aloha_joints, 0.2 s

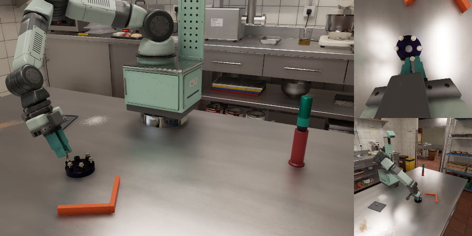R joints 45 72 46 92 -32 43 -88, 490 -73 61, -5 42 -90, 100 6 -3, 13. Camera 1084 568 480, -84 -40 -36, -42 91 0
[0.793, 1.253, 0.805, 1.607, -0.564, 0.749, -1.533, 0.14]

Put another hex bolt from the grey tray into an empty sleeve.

[0.791, 1.255, 0.802, 1.609, -0.566, 0.744, -1.532, 0.00]
